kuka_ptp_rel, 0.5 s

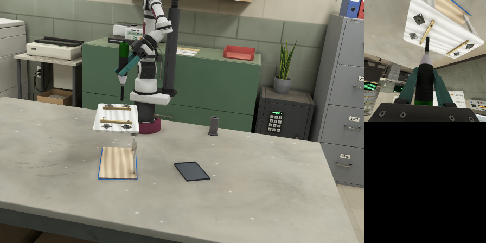R joints -27 -6 119 -71 77 76, 350 -10 343, 46 -55 -70, 76 64 0, 36. Camera 1778 473 669, -94 -15 -32, -19 98 9

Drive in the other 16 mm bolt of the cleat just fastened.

PTP_REL {A1 -4.14, A2 1.14, A3 1.25, A4 -0.78, A5 1.67, A6 4.05}
GRIP(0.0)
